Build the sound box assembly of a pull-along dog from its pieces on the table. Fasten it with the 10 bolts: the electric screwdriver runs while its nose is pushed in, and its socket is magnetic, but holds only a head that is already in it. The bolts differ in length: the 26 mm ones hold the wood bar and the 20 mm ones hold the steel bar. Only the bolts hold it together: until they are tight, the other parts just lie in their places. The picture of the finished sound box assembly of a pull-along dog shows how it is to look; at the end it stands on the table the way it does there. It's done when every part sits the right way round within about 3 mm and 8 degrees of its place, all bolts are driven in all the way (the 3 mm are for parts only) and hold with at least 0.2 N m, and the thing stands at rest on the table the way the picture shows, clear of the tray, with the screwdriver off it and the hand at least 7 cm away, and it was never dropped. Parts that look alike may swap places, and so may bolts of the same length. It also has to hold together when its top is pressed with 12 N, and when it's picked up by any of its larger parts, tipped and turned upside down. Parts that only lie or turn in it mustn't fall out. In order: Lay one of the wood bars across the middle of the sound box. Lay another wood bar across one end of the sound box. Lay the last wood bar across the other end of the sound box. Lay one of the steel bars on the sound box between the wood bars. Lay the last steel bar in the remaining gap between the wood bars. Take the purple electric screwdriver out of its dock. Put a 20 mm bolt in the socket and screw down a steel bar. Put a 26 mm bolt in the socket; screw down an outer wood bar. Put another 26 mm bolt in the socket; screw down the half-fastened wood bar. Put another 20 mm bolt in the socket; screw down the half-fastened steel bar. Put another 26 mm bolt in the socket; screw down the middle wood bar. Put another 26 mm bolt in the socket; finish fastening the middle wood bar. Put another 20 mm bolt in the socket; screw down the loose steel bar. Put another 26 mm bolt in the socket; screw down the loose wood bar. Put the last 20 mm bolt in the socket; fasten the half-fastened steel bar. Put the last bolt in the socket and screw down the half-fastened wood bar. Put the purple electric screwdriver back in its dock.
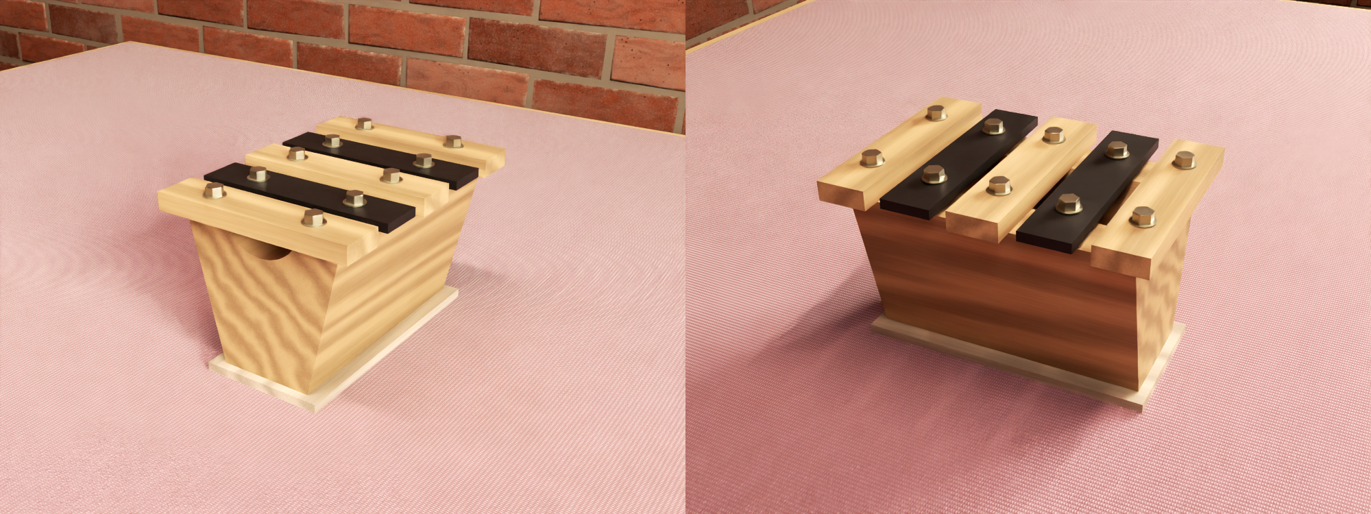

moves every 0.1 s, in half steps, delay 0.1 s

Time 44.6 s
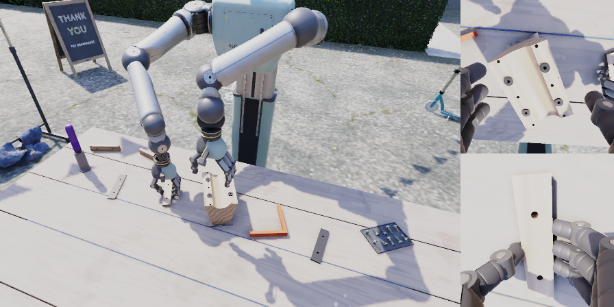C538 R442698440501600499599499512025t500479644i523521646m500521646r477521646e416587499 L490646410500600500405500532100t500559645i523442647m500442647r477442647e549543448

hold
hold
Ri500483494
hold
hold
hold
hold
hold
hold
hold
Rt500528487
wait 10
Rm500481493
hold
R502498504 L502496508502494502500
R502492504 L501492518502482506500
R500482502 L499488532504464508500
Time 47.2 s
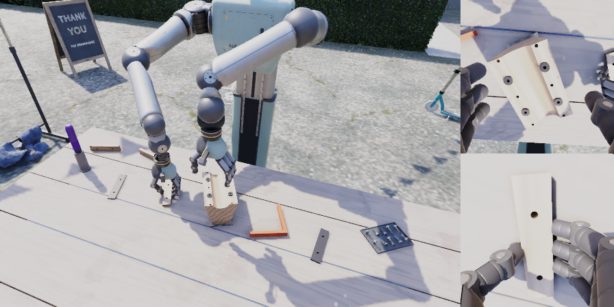C538 R442698440501600499599499512024t500479644i523521646m500521646r477521646e416587499 L489646411500600501405499531100t500559645i523442647m500442647r477442647e550543447

R500470500 L496484544507448512500
R500460502500500498500e492476500 L494484554509438514500
R504450504498500494500 L491484560511432517500
R508440508497500484500 L489484564515428517500
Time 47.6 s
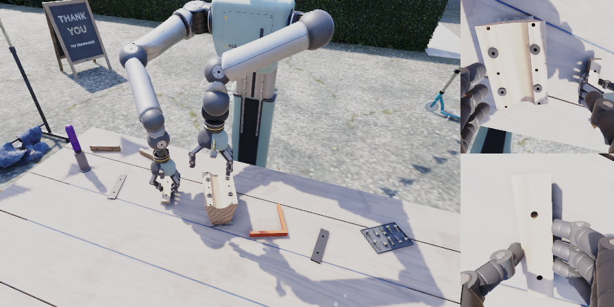C538 R442692441502600499599498512024t500479644i523521646m500521646r477521646e414584499 L488643419490599503401491495100t500559645i523442647m500442647r477442647e560544444

R507430516493500472500 L489484566517426515500
R509422524490500460500 L487484565521428515500
R511420531488500449500 L487484565523430515500
R515422531488500445500 L489484564525430513500
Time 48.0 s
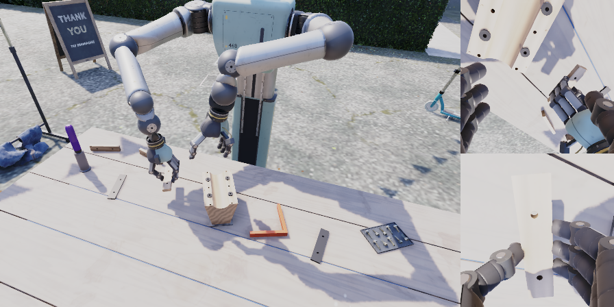C538 R444678443521598494597480512024t500479644i523521646m500521646r477521646e402579510 L485640433476597507419484443100t500559645i523442647m500442647r477442647e573550441

R517422531487500443500e448496586 L491484564528432511500
R517418531487498441500 L492488556526440511500
R517414529485498439500 L494492546522450509500
R517418529487500441500 L499494532518466507500
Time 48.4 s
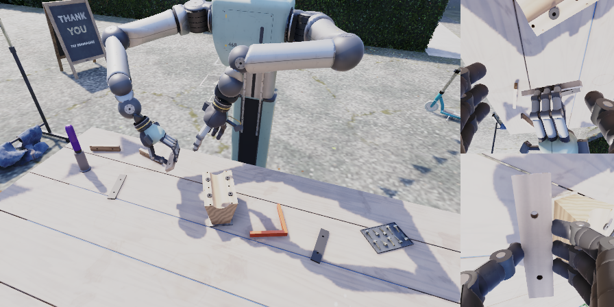C538 R448660450558580486581444516024t500479644i523521646m500521646r477521646e389577530 L482636446463593509458492409100t500559645i523442647m500442647r477442647e581557440

R513422531487500443500t500528488 L499494518512480505500
R511430529488500447500i500482494 L502496510
R509444524490500458500 L504498506502498500500
R507460518491500470500t500528487i500483494m500482493
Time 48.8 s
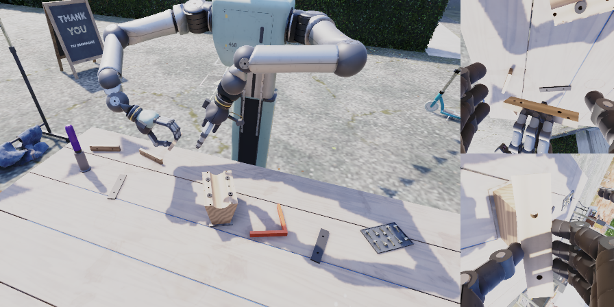C538 R451643455585549479553418523024t500478644i523520646m500520646r477520646e385580545 L481635451459590510475500403100t500559645i523442647m500442647r477442647e584561440

R506478510495500482500
R504490504498500490500
hold
hold
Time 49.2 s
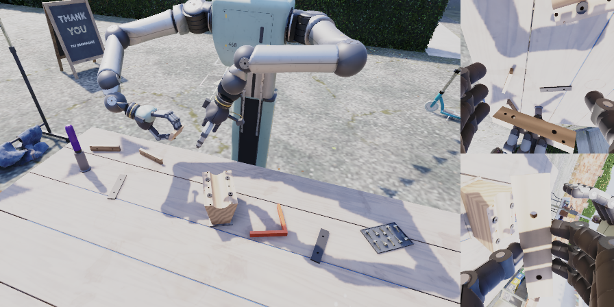C538 R452637458591534477540412527024t500478644i523520646m500520646r477520646e384582550 L481635451459590511476500403100t500559645i523442647m500442647r477442647e584561440

R504498502
L502498502
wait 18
Ri500483493
hold
hold
hold
hold
hold
hold
hold
hold
hold
hold
hold
hold
R506500498504500502500 L506498500
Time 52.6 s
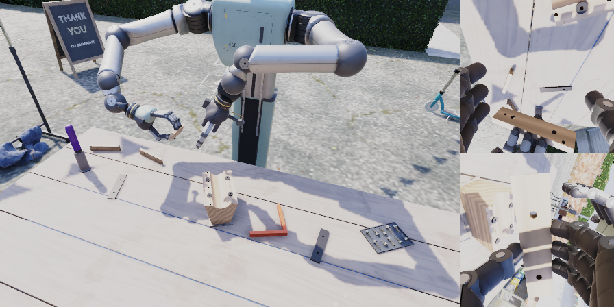C538 R452637458591534477539412526024t500478644i523520646m500520646r477520646e384582550 L481635451459590511476500403100t500559645i523442647m500442647r477442647e584561440

R512504493512504507500 L514500497498500498500
R523508485521510513500 L526500493498500496500
R535510478533514517500 L536500492498500494500
R543512472541518522500 L547500488498500492500e520484503
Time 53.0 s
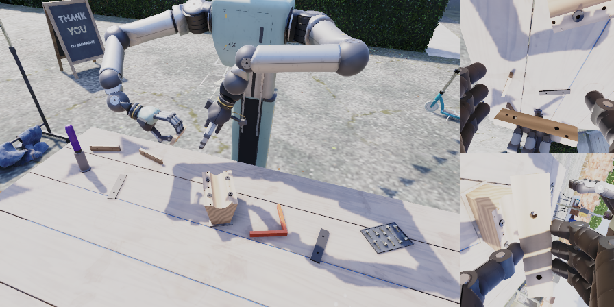C538 R455639455588543478546412513024t500478644i523520646m500520646r477520646e385582547 L485636449461591510476500403100t500559645i523442647m500442647r477442647e586560440

R549516468545524526500e517494435 L555500484496500490500
R550518466547528528500 L557498481497500488500
R550518466545530528500 L559496481497500488500
R550520466543532528500 L561498479497500488500
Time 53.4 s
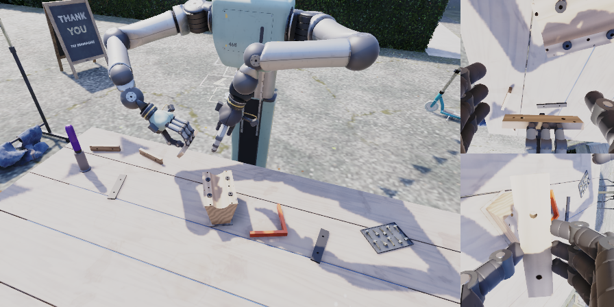C538 R465643448574565481560424475024t500478644i523520646m500520646r477520646e388581535 L496636446468594508476500403100t500559645i523442647m500442647r477442647e591556441

R550516466539534530500 L561496479497500488500
R552518466537538532500 L563496479497500486500
R551522468535540532500t500528488 L565498481497500486500e520474507
R549522470533542531500 L565498481497500486500e520464509
